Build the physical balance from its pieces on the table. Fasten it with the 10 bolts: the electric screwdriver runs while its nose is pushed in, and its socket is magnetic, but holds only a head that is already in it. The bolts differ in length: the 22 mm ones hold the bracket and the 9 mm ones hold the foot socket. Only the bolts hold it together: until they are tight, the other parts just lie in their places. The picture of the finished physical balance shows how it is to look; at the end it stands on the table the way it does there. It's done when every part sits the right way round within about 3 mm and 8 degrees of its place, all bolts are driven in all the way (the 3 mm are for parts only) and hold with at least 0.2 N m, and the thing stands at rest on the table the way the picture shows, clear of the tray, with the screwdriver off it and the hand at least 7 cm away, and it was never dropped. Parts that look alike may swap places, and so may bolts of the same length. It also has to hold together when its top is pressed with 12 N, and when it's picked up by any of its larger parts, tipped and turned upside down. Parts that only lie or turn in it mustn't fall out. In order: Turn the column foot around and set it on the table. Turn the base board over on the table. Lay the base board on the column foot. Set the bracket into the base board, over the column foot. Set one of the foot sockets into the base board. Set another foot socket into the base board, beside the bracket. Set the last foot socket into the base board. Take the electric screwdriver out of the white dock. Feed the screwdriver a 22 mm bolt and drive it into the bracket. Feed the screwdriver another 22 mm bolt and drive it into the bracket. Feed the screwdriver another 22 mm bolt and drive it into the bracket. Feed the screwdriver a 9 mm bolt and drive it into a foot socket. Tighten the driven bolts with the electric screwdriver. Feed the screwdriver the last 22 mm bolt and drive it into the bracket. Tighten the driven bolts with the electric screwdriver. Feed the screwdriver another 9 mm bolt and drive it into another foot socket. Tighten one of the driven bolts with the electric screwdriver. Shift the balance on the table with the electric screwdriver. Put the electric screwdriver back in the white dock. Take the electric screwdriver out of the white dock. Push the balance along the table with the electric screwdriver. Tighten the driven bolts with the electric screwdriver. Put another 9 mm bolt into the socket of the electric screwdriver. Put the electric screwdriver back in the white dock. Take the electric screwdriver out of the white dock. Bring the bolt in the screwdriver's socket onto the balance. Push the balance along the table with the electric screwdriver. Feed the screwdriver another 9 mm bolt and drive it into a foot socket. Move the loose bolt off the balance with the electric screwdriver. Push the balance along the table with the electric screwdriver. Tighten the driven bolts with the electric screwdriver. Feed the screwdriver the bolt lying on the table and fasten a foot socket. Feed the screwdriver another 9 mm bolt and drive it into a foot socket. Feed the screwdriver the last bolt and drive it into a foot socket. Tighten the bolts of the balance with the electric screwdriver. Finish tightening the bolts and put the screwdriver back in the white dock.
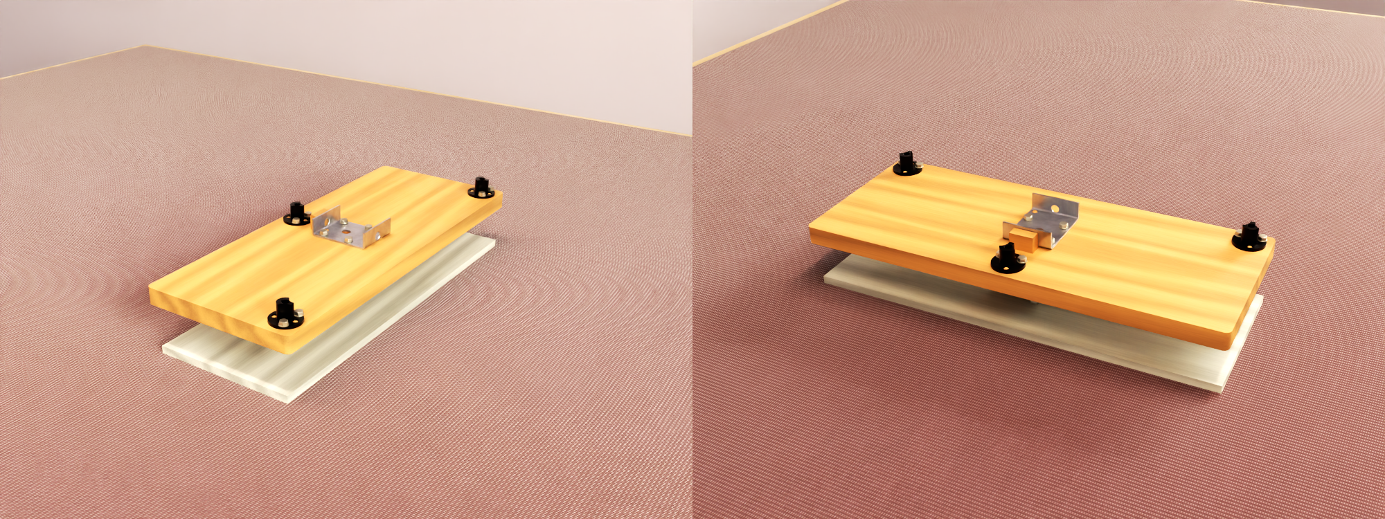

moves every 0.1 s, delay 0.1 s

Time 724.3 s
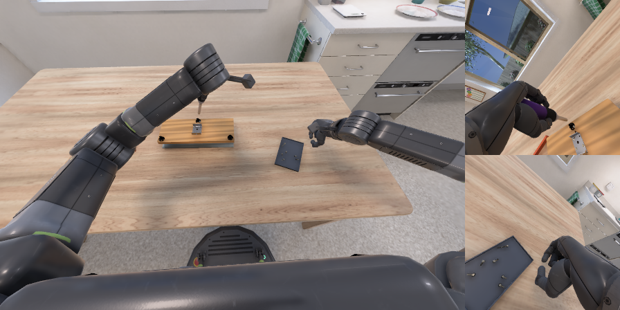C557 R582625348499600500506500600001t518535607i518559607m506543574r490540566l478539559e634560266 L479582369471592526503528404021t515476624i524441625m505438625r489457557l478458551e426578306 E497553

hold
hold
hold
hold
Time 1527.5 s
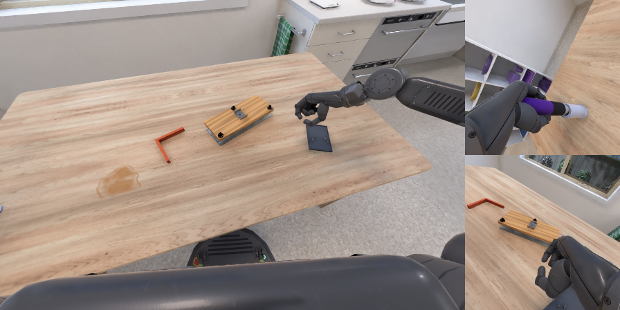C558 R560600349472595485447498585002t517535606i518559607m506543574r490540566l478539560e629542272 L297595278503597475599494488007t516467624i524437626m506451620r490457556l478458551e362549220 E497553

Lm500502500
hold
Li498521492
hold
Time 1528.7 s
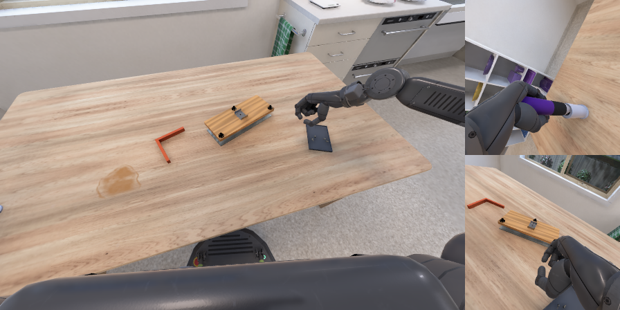C558 R560600349472595485447498585002t517535606i518559607m506543574r490540566l478539560e629542272 L297595278502597474599495488002t515463623i524439626m506453620r490457556l478458551e362549220 E497553

L502497501
L502495501
L502494501
L502493502
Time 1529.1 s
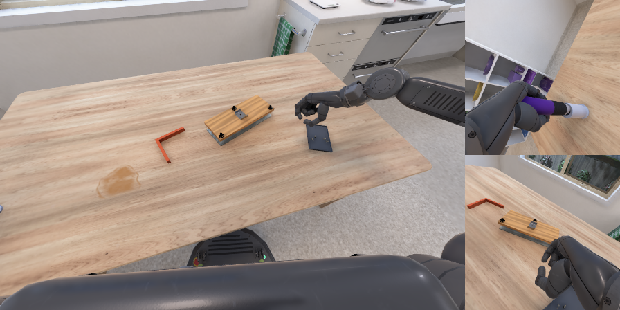C558 R560600349472595485447498585002t517535606i518559607m506543574r490540566l478539560e629542272 L297595278502596474599495488002t515464623i524439626m506453620r490457556l478458551e362549220 E497553

L502494500
L502495498
L502496497
hold
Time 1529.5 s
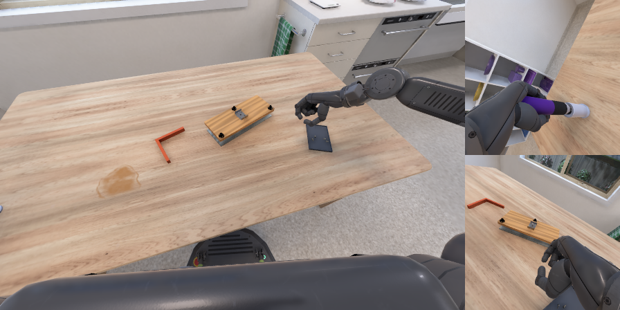C558 R560600349472595485447498585002t517535606i518559607m506543574r490540566l478539560e629542272 L297594277502596474599495488001t516463623i524440626m506453620r490457556l478458551e362549219 E497553

Lt505482494i496522491m500501500
hold
Li494521491
hold
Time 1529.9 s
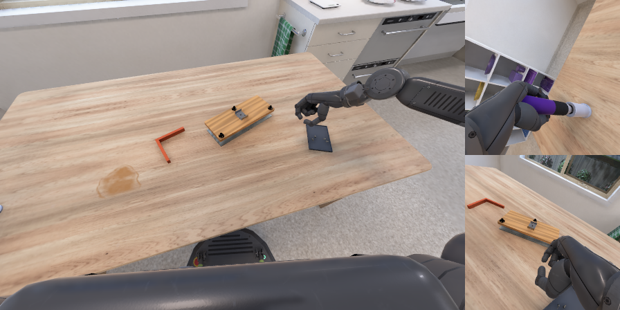C558 R556598349472595485447498585002t517535606i518559607m506543574r490540566l478539560e625541272 L293592276501596474599496489000t517462623i530440626m506454620r490457556l478458551e359547219 E497553

Li491522490
hold
Lt501479491i501511496m500501499
hold
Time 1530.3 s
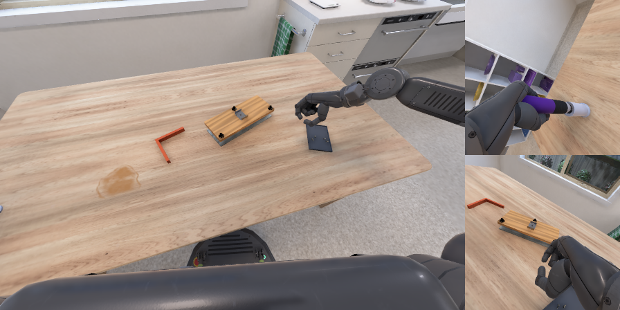C558 R560600349472595485447498585002t517535606i518559607m506543574r490540566l478539560e629542272 L297594276502596474599495488000t517460623i518449623m505453621r490457556l478458551e362549219 E497553

Li503507498
hold
Lt501483492
hold
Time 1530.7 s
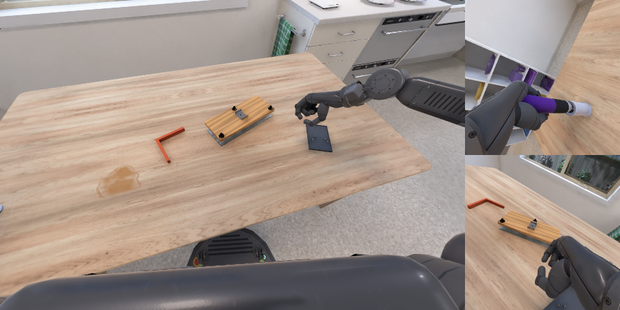C558 R556598349472595485447498585002t517535606i518559607m506543574r490540566l478539560e625541273 L293592276502596472599495489000t516457622i522447624m506453620r490457556l478458551e359547219 E497553

hold
hold
Lt502484493
hold
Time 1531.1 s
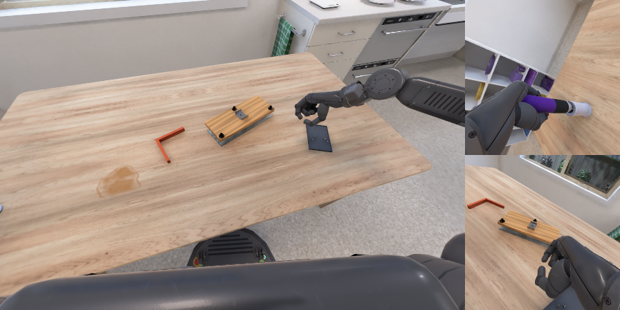C558 R556598349472595485447498584002t517535606i518559607m506543574r490540566l478539560e625541272 L293592276502596472599495489000t516457622i522447624m506453620r490457556l478458551e359547219 E497553

hold
Li499510496
L502497502
L503497500
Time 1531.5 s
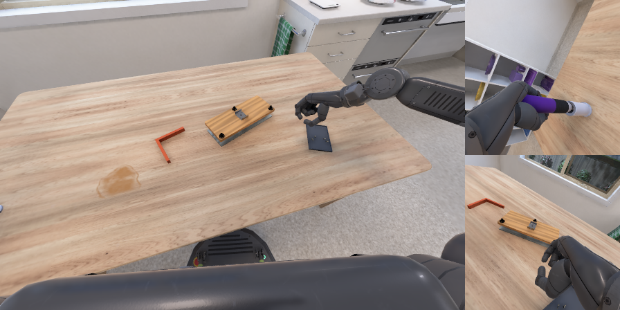C558 R556598349472595485447498585002t517535606i518559607m506543574r490540566l478539560e625541272 L293592276502596472599495489000t517457622i522447624m506453620r490457556l478458551e359547219 E497553

hold
hold
hold
hold
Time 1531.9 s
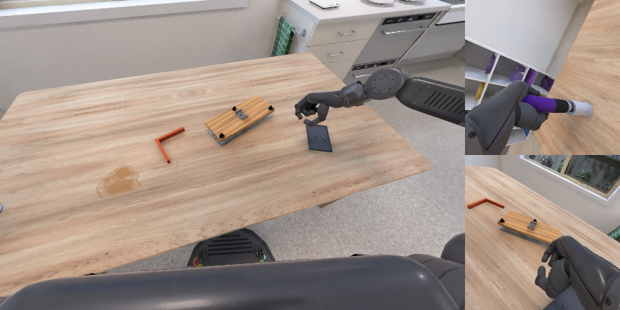C558 R560600349472595485447498585002t517535606i518559607m506543574r490540566l478539560e629542272 L297594275502596473599495489000t517457622i522447624m506453620r490457556l478458551e363549218 E497553

hold
hold
Li498511495
hold
